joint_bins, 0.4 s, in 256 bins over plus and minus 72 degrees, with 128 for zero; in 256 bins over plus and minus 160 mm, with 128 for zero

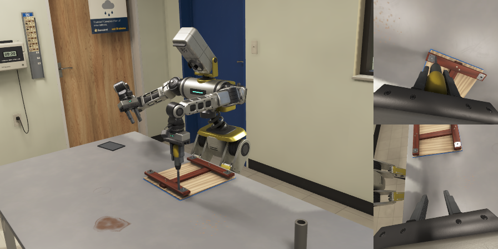R joints 39 56 -16 114 -78 101 -42, 379 -221 963, 1 57 -82, 100 -1 0, 40. L joints 104 32 -111 48 -72 87 13, 594 317 936, 2 -1 -100, 0 -100 1, 34. Torso joints 341. Base. Camera 1623 1410 1529, -68 -68 -29, -70 72 -5

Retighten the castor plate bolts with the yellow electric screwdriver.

128 128 128 128 128 128 128 92 128 128 128 128 128 128 128 0 128 128 128 128
